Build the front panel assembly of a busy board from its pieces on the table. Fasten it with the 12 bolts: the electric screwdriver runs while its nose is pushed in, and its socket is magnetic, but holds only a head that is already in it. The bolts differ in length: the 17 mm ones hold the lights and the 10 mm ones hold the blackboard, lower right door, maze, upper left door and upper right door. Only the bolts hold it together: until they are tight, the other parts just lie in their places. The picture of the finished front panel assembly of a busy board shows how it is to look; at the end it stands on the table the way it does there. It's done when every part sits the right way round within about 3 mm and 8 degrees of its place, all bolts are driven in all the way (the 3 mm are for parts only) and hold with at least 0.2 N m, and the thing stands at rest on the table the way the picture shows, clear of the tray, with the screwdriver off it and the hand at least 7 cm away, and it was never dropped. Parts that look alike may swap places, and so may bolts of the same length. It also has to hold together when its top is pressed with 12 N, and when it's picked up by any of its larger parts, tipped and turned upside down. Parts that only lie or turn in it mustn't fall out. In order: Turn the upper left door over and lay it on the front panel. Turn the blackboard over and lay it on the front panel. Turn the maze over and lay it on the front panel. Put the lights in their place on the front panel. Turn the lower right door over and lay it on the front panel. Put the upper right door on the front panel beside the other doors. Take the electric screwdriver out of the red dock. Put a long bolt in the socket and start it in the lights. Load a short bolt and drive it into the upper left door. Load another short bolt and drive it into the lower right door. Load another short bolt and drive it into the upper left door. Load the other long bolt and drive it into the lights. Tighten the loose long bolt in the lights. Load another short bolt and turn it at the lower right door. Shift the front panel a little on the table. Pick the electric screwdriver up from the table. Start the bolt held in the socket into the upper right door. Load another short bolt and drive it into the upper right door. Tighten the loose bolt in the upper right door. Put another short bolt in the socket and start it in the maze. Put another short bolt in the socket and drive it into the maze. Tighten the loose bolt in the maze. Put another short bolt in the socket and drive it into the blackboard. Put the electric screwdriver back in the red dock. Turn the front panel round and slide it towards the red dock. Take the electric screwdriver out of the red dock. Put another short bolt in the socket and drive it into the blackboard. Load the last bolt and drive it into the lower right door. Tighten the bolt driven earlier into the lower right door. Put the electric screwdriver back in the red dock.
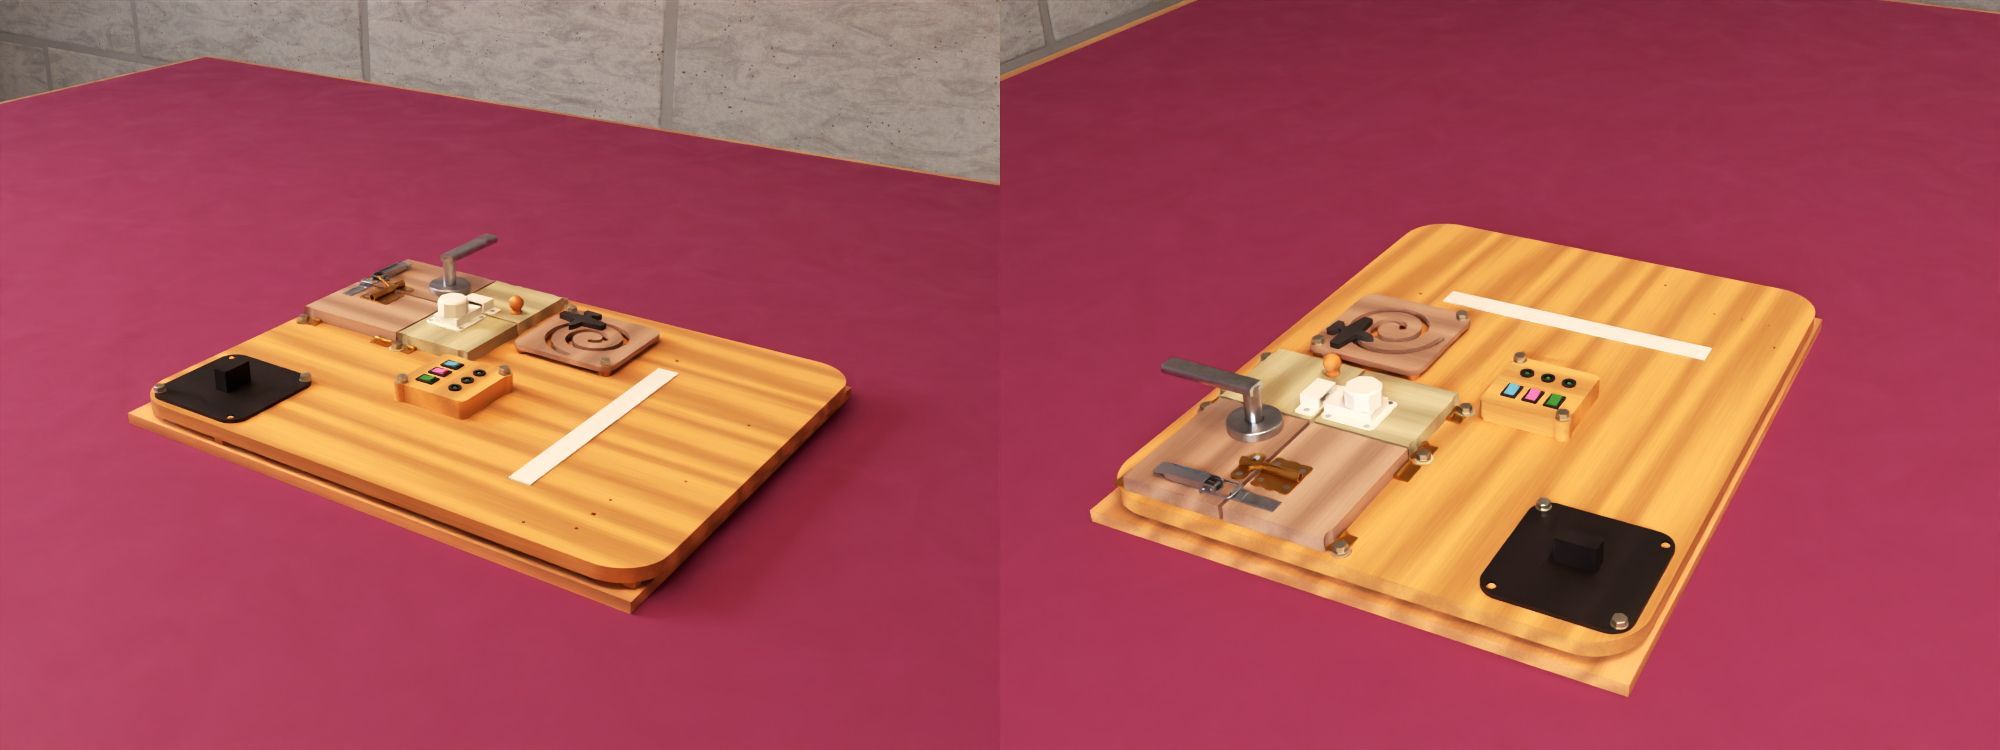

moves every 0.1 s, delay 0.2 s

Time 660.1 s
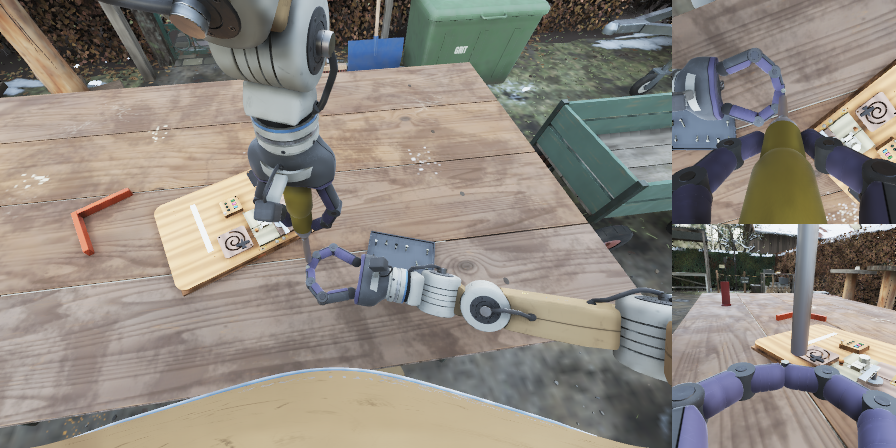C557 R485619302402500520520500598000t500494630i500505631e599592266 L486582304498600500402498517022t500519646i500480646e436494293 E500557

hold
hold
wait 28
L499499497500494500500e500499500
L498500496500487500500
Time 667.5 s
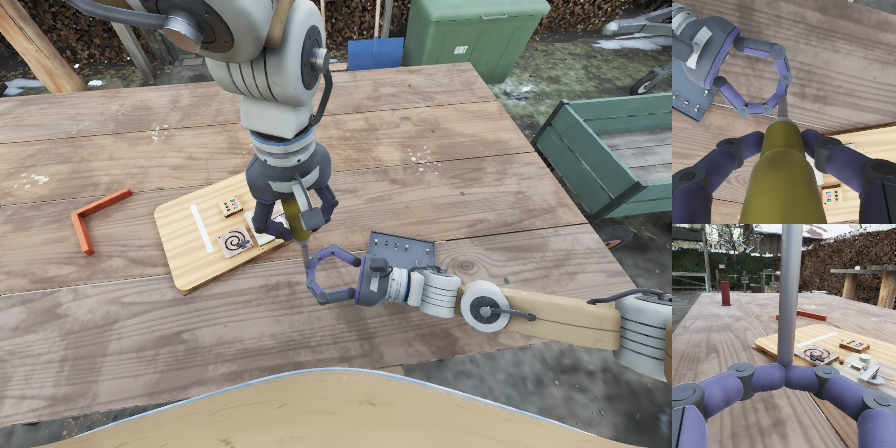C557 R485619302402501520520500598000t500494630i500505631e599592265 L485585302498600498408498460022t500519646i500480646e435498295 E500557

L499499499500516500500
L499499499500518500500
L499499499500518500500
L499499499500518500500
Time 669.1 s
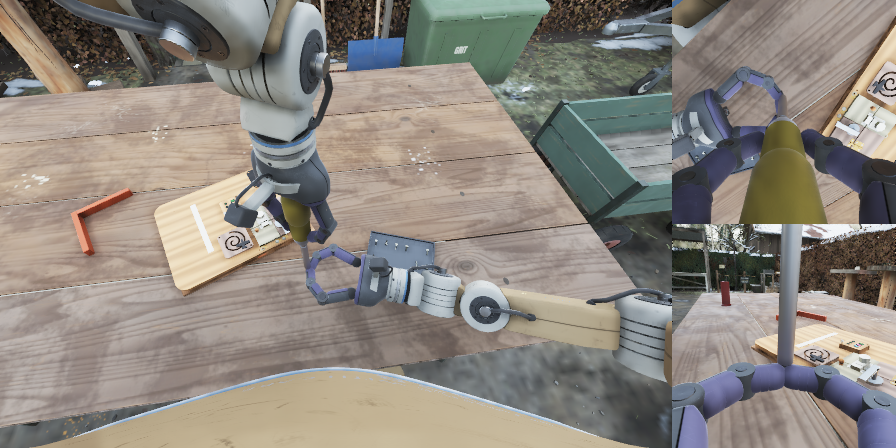C557 R485620302402500520520500598000t500494630i500505631e599592266 L485585303498600500412498548022t500519646i500480646e436494292 E500557

L499499499501518500500
L499499498501518500500
hold
L499499499500495500500
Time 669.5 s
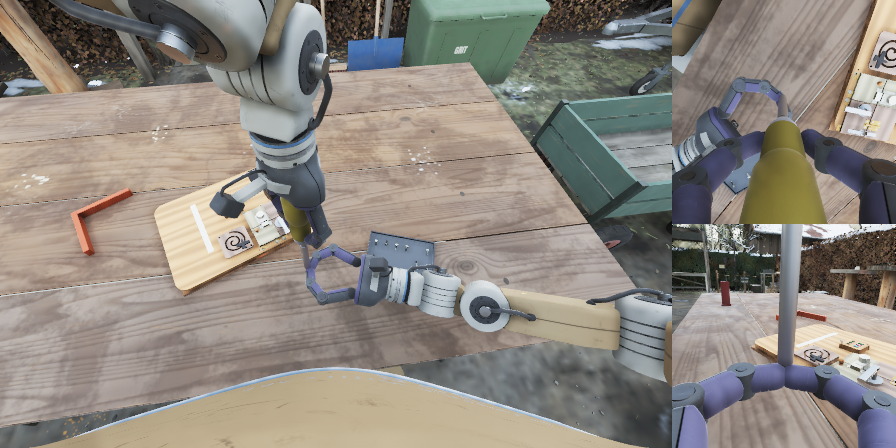C557 R485620302402500520520500598000t500494630i500505631e599592266 L485585303498600501431498572022t500519646i500480646e436492291 E500557

L500499499500485500500
L500499499500482500500
L499499499500482500500
L499499499501482500500
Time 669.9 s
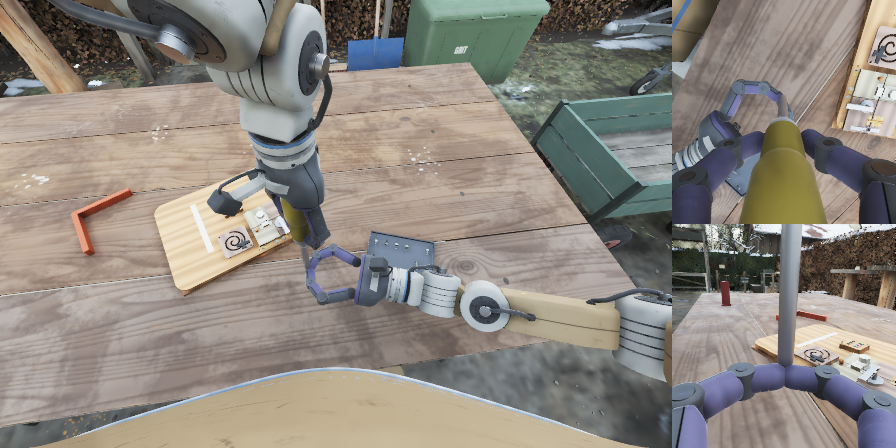C557 R485620302402500520520500598000t500494630i500505631e599592266 L485585303498600501432498573022t500519646i500480646e436492291 E500557

L499499499501482500500
L499499499500482500500
L499499499500482500500e500502501
L499499499500482500500
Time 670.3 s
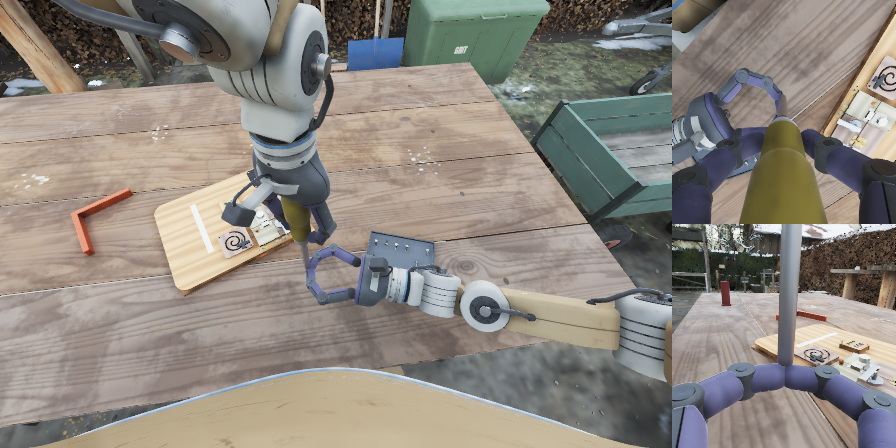C557 R485620302402500520520500598000t500494630i500505631e599592266 L485585303498600500413498550022t500519646i500480646e436494292 E500557

L499498499501483500500
L498499499501482500500
L499499499500482500500
L499499499500483500500
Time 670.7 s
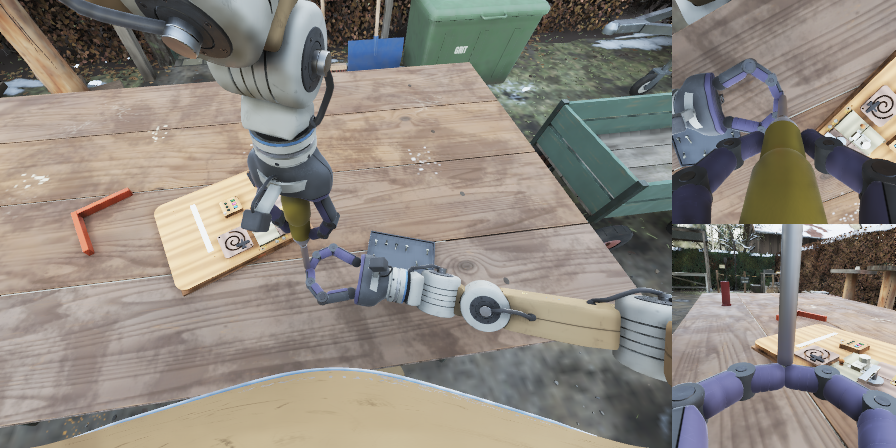C557 R485619302402500520520500598000t500494630i500505631e599592266 L485585303498600500404498528022t500519646i500480646e436494293 E500557

L499499498500482500500
L499499498500482500500
L499499499501482500500
L500499499501482500500e501501501
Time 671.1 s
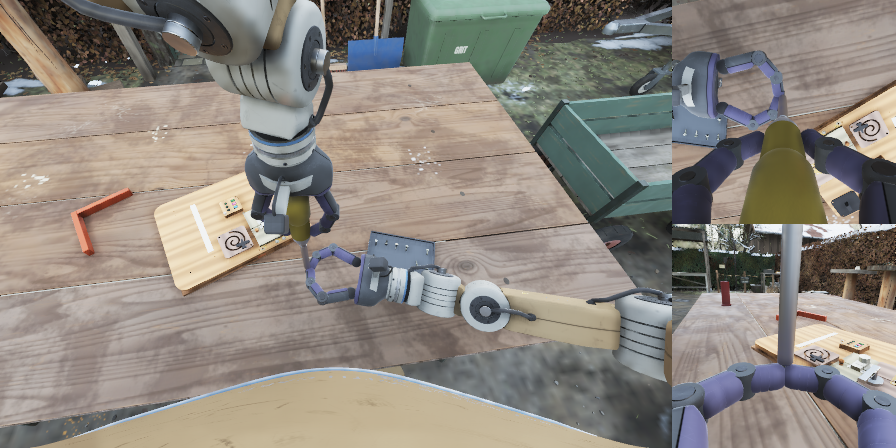C557 R485619302402501520520500598000t500494630i500505631e599592266 L485585302498600499400498498022t500519646i500480646e435496294 E500557

L499499499500483500500
L499499499500483500500
L499500499500486500500
L499499498
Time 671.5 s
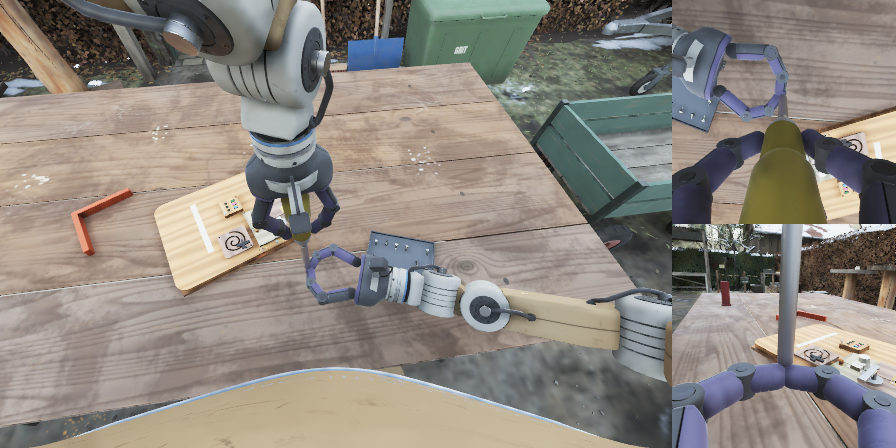C557 R485620302402500520520500598000t500494630i500505631e599592266 L485585302498600499404498472022t500519646i500480646e435497295 E500557

hold
L499498498
L499498499
L499497499
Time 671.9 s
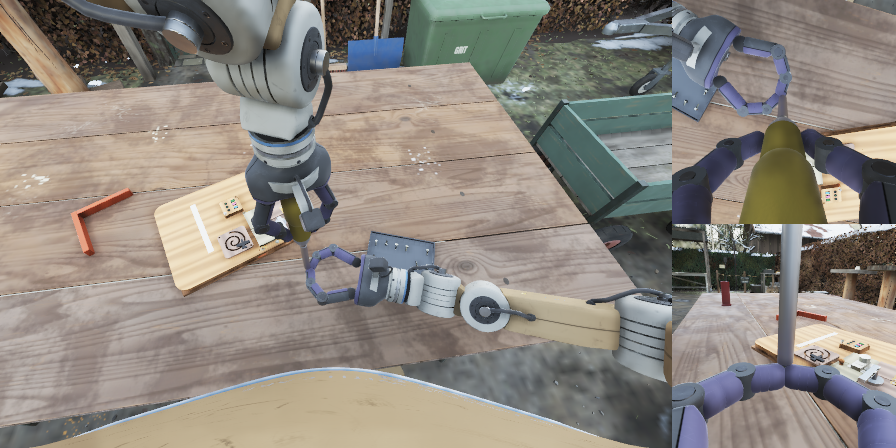C557 R485620302402500520520500598000t500494630i500505631e599592265 L485585302498600499408498460022t500519646i500480646e435498295 E500557

hold
L499498499
L499498499
hold
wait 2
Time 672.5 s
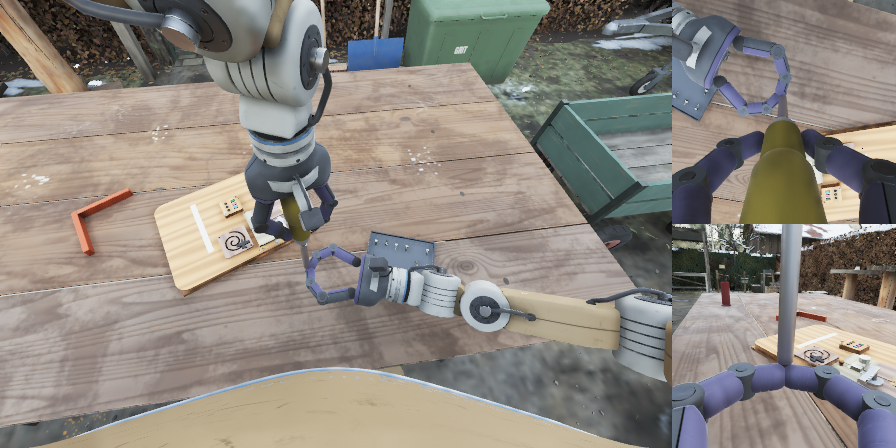C557 R485619302402500520520500598000t500494630i500505631e599592266 L485584302498600499408498460022t500519646i500480646e435498295 E500557

hold
L499499499
hold
L500499499
L500499498
hold
L498499498
hold
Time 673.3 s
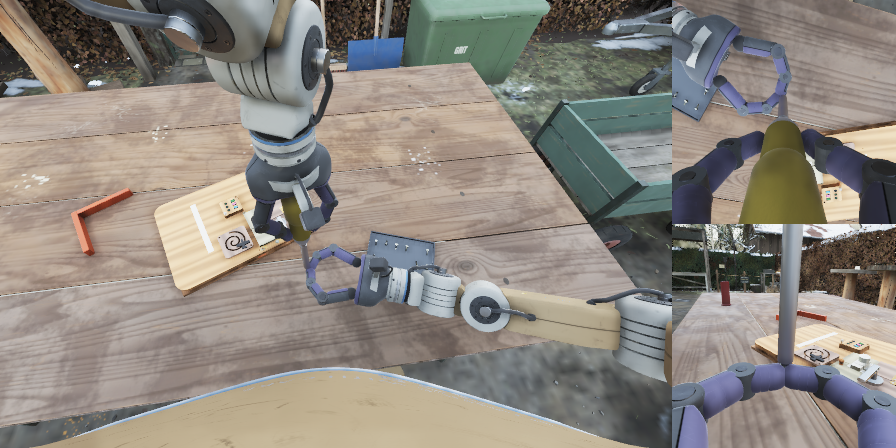C557 R485620302402501520520500598000t500494630i500505631e599592265 L485585302498600499408498460022t500519646i500480646e435498295 E500557

L498499499
hold
hold
L500499499
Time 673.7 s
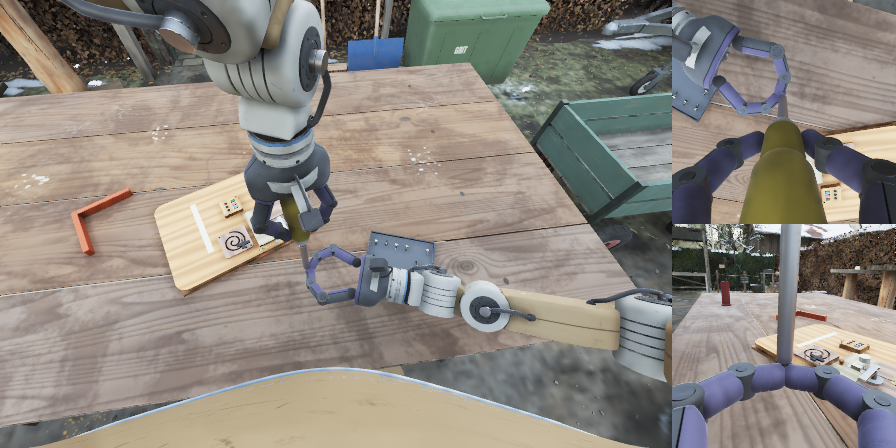C557 R485620302402501520520500598000t500494630i500505631e599592265 L485585302498600499408498460022t500519646i500480646e435498295 E500557

hold
hold
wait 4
L499499499500501500500
L500499499500508500500
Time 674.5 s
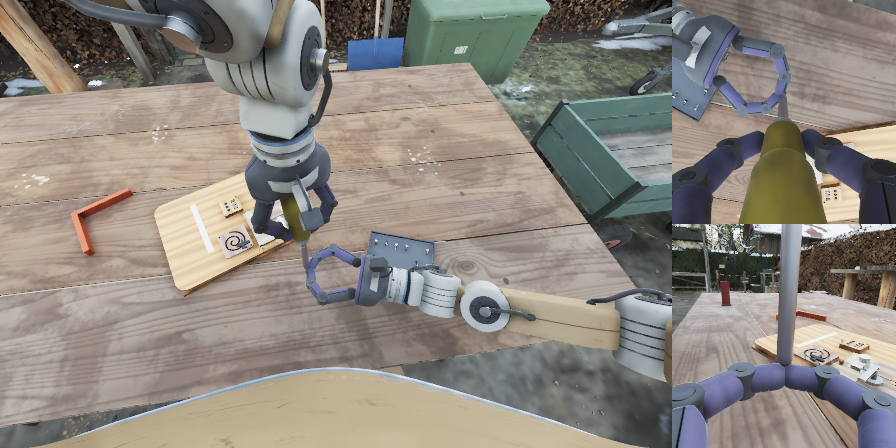C557 R485620302402500520520500598000t500494630i500505631e599592265 L485585302498600498408498460022t500519646i500480646e435498295 E500557

L500498499500515500500
L499498499500517500500
L499498499500517500500
L499499498500518500500e501496497
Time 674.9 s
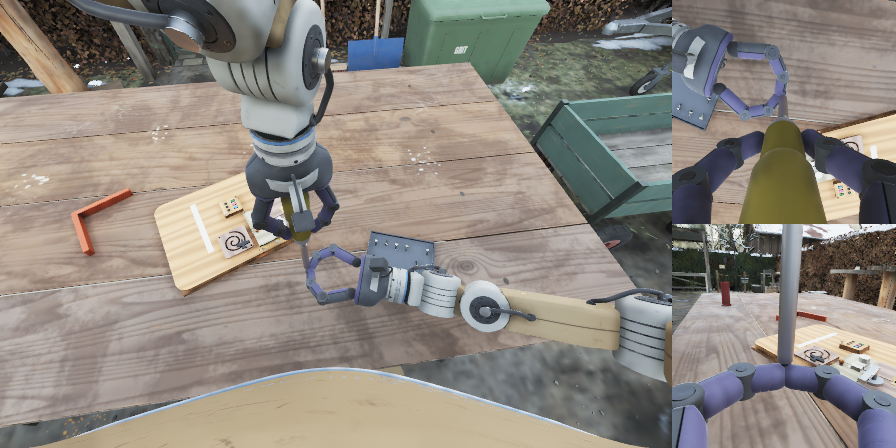C557 R485619302402500520520500598000t500494630i500505631e599592265 L485584302498600499403498474022t500519646i500480646e435497295 E500557

L499499498500518500500
L499498499501518500500
L499498499501518500500
L499498499500518500500
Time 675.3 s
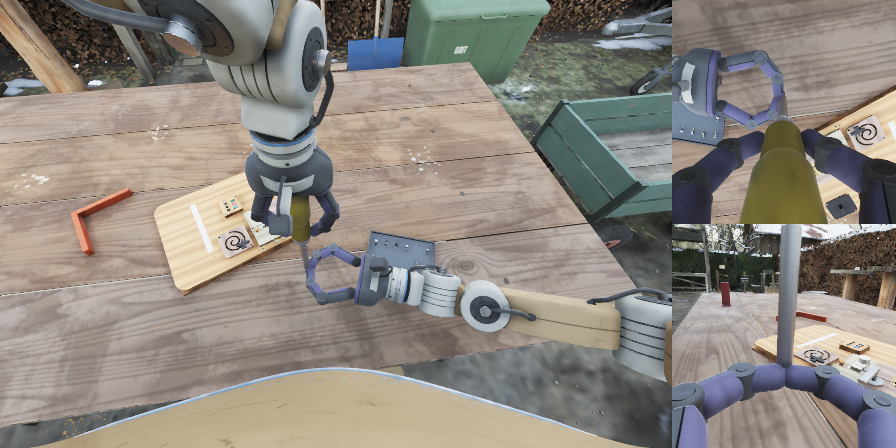C557 R485619302402500520520500598000t500494630i500505631e599592266 L485585302498600499400498500022t500519646i500480646e436496294 E500557

L500498499500518500500
L500498500500517500500
L499498500500517500500
L499497499500517500500
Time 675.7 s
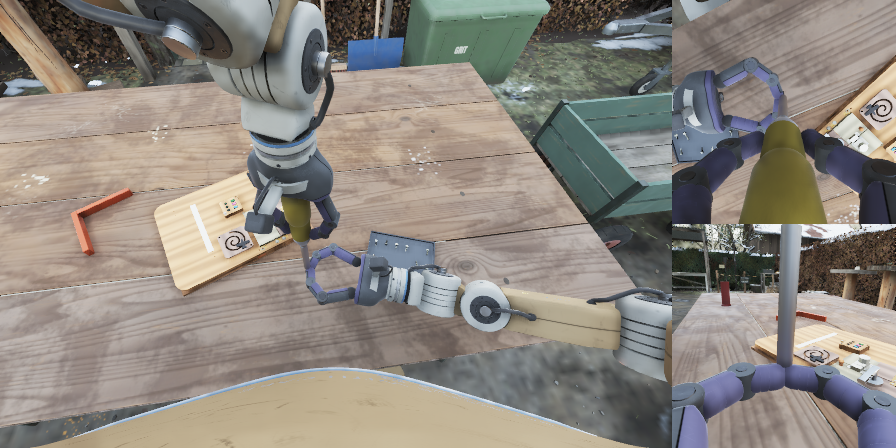C557 R485619302402501520520500598000t500494630i500505631e600592266 L485585302498600500404498528022t500519646i500480646e436495293 E500557

L499497499501518500500e501494496
Ri500495497 L499498499501518500500
L499498499500518500500
L499498499500518500500
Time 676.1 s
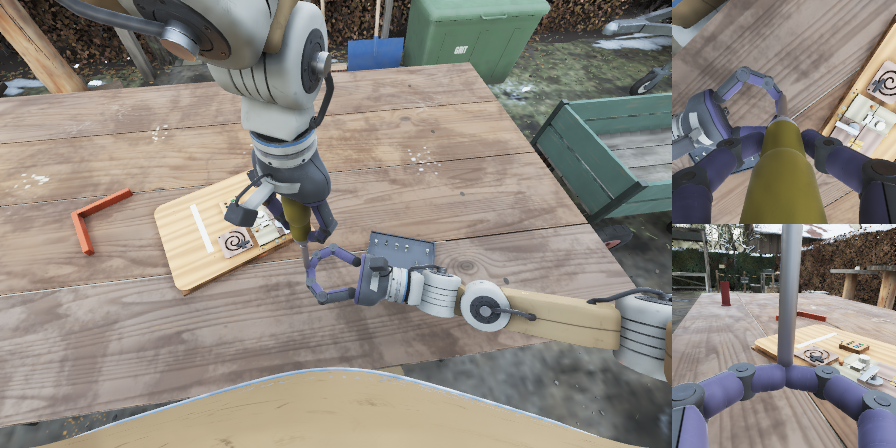C557 R485619302402501520520500598000t500495630i500506631e600592266 L485585303498600500414498552022t500519646i500480646e436494292 E500557

L499498499500518500500
L499498498501517500500
L499498498501514500500
L500498498500501500500
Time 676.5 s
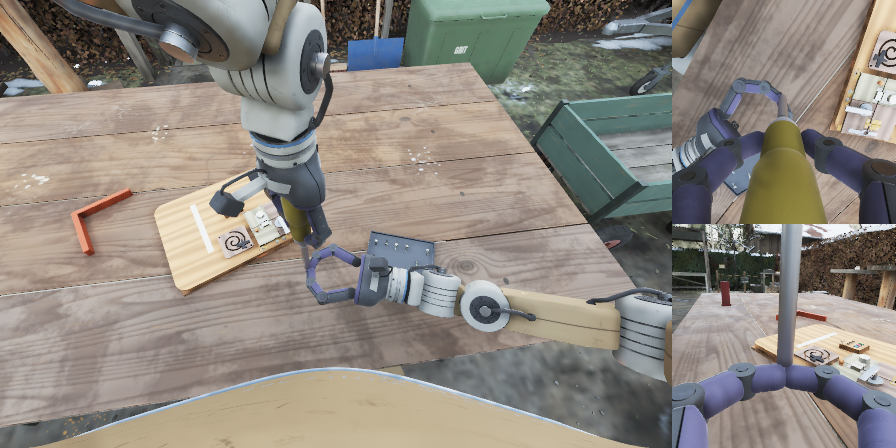C557 R485619302402501520520500598000t500495630i500505631e599592266 L485585303498600500431498573022t500519646i500480646e437493291 E500557

L500498499500488500500
L499498499500483500500
L499498499501482500500e499501500
L499498499501482500500
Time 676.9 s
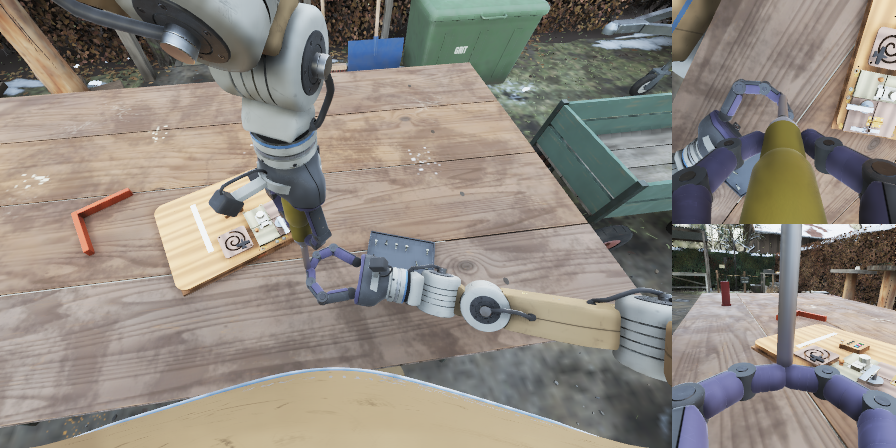C557 R485619302402501520520500598000t500495630i500505631e599592266 L486585303498600500432498573022t500519646i500480646e437493291 E500557

L499498499500482500500i500545471
Rt500503498 L499498500500482500500
L499498500500482500500
L499498499501482500500
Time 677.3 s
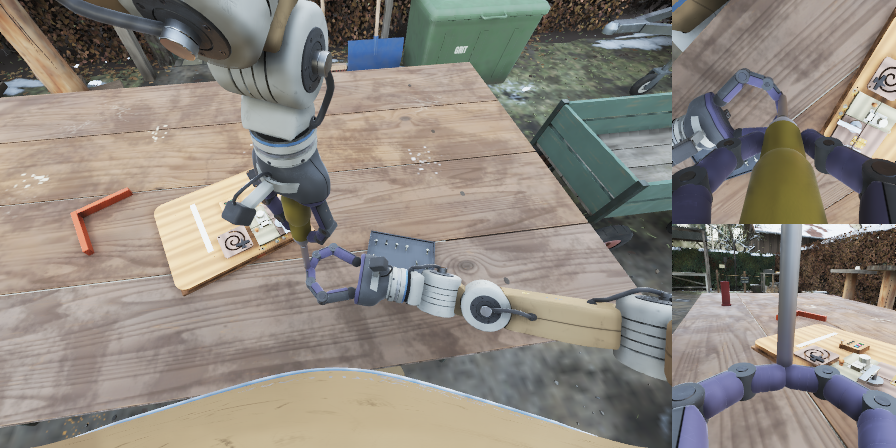C557 R485619302402501520520500598000t500495630i500505631e600592266 L485584303498600500415498552022t500519646i500480646e436493292 E500557

L498498498501482500500
L498498498500482500500
L499498499500482500500e499500501
L499498499501482500500
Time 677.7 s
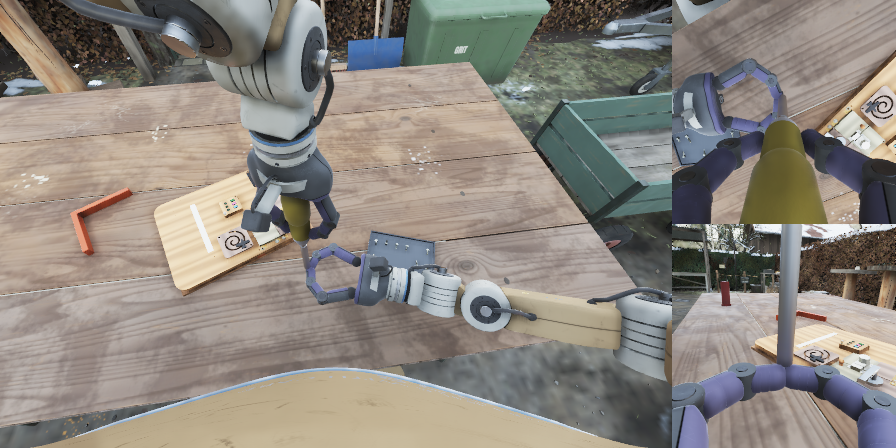C557 R485619302402501520520500598000t500495630i500505631e600592266 L485584302498600500403498524022t500519646i500480646e436495293 E500557

L499498498501483500500
L499498498500482500500
L499498499500482500500
L500498499500482500500
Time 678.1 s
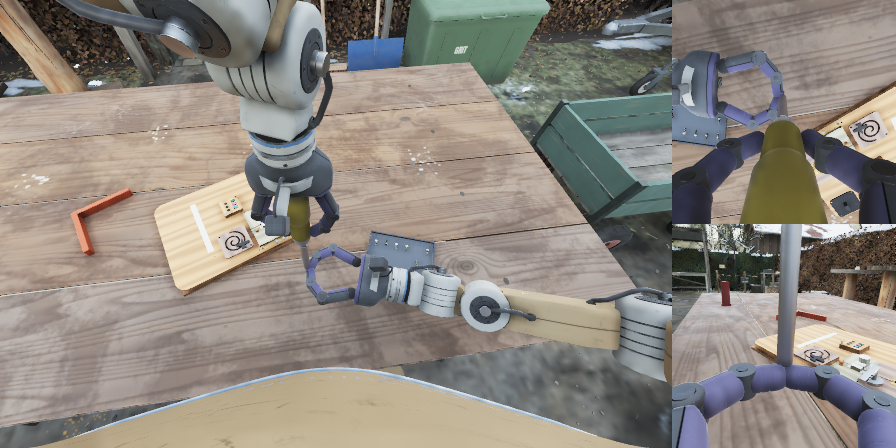C557 R485619302402501520520500598000t500495630i500505631e599592266 L485585302498600499400498498022t500519646i500480646e435495294 E500557

L500498499500482500500
L499498499500483500500
L499498499500484500500
L499498499500491500500
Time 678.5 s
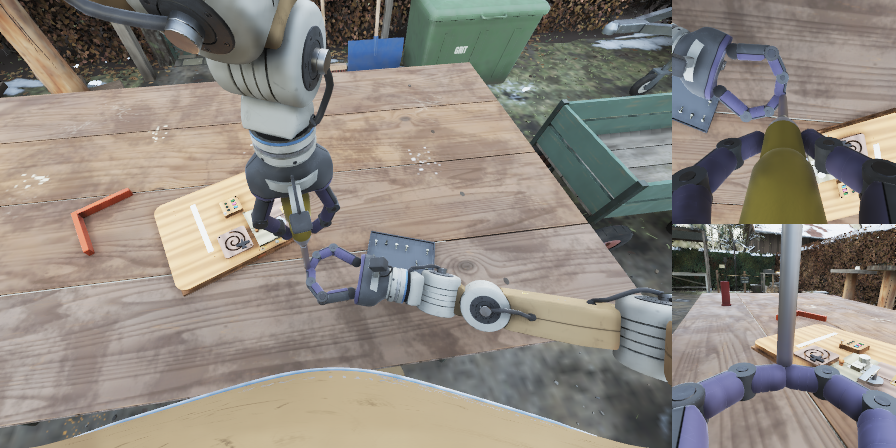C557 R485619302402501520520500598000t500495630i500505631e599592266 L485585302498600498404498471022t500519646i500480646e435497295 E500557

hold
L499497498
hold
L499497499
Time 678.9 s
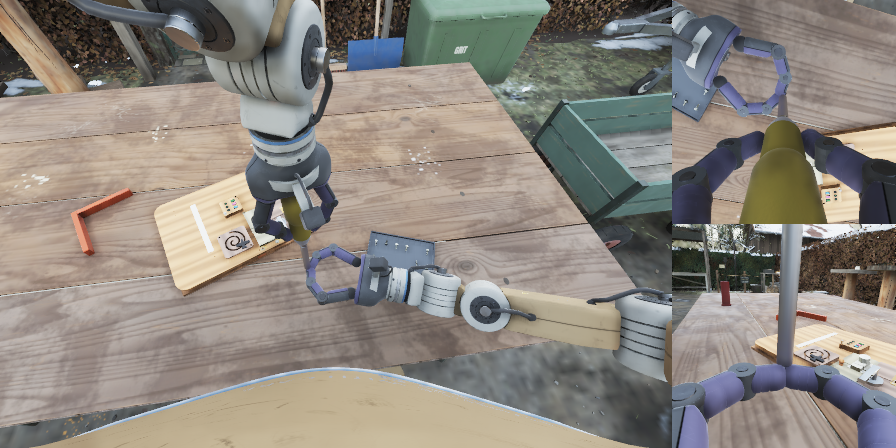C557 R485619302402501520520500598000t500495630i500505631e599592266 L485585302498600498408498460022t500519646i500480646e435498295 E500557

Ri500495496 L499496499
hold
hold
hold
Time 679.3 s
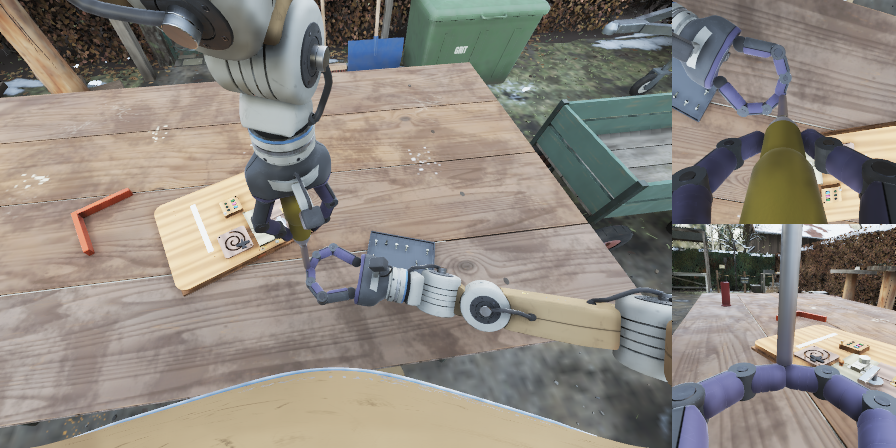C557 R485619302402500520520500598000t500495630i500505631e599592266 L485584302498600498408498460022t500519646i500480646e435498295 E500557

hold
Rt500502499
hold
hold
hold
hold
Ri500494496
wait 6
Ri500496497
Rt500501500i500499499
Rt500499500i500501500
Rt500496500i500504500
